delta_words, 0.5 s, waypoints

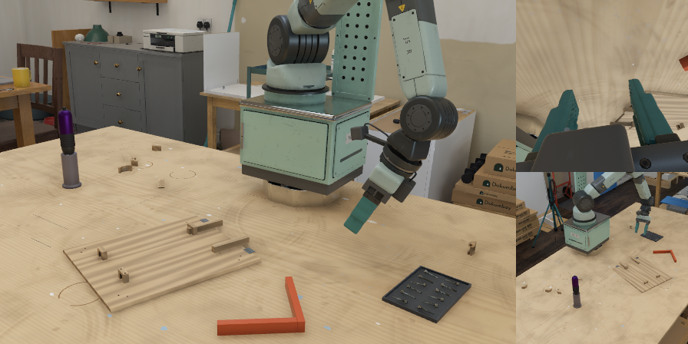R 194 388 879, -40 89 20, -45 0 -89, 56. Camera 485, 1 33 95, 100 -2 0

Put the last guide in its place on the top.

R right 113 down 5 away 25 tipaway 3 ccw 32 tipleft 15
